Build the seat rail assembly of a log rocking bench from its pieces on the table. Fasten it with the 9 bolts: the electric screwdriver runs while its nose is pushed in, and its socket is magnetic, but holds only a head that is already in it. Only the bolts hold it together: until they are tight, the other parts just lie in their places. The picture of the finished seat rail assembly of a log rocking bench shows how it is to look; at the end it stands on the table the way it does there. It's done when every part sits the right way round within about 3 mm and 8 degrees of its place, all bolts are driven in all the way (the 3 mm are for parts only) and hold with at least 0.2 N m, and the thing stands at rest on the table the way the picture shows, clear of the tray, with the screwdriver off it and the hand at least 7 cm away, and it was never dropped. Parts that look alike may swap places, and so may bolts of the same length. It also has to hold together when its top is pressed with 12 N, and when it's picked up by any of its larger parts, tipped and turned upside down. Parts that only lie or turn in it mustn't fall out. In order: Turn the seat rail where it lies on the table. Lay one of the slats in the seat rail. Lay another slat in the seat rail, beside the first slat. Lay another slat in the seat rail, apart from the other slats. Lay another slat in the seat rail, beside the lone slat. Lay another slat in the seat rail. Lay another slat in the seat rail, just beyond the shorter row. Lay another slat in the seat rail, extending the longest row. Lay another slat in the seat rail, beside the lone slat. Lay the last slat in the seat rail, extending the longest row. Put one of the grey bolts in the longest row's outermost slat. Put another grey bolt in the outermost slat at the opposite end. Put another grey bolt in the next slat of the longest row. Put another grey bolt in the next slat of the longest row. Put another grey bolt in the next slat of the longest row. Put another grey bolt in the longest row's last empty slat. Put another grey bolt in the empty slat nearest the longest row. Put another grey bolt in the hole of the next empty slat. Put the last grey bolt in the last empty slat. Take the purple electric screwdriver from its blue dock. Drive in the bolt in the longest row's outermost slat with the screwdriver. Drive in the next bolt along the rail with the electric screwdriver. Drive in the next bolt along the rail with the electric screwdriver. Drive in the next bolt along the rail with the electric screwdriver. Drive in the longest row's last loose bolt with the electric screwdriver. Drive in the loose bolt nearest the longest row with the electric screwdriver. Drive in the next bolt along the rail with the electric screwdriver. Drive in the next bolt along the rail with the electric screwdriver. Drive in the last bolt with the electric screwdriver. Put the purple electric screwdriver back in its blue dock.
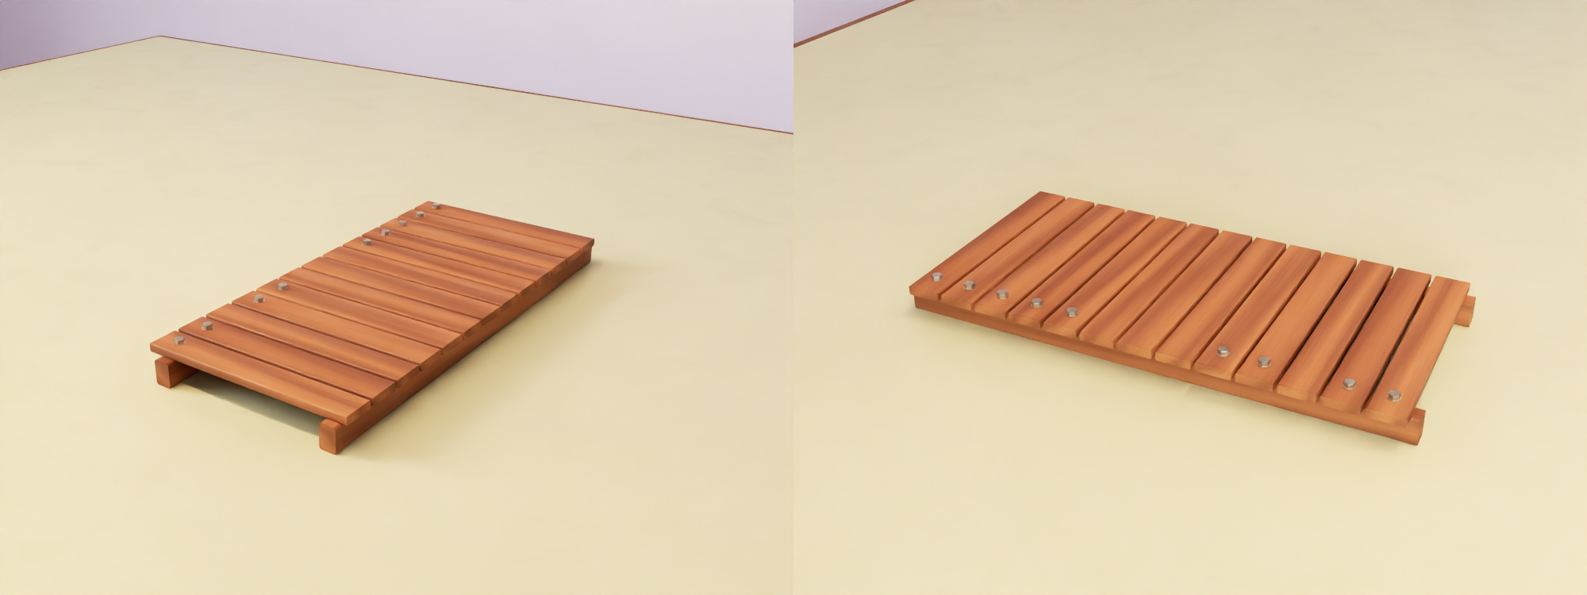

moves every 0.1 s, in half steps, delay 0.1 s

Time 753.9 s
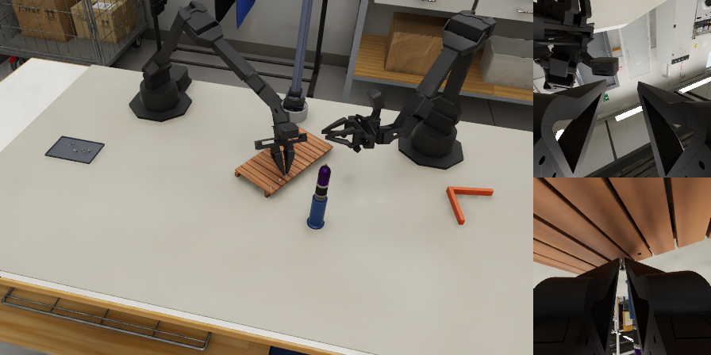C544 R519717480522580444594499535006 L539675475401499487513475404035

hold
hold
hold
hold
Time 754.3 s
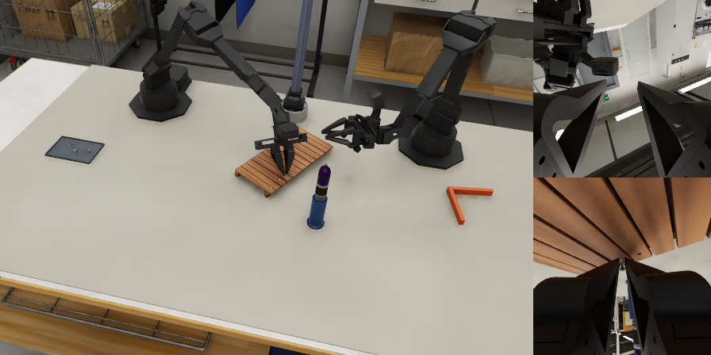C544 R519717480522580444594499535006 L539675475401499487513475404035

hold
hold
hold
hold
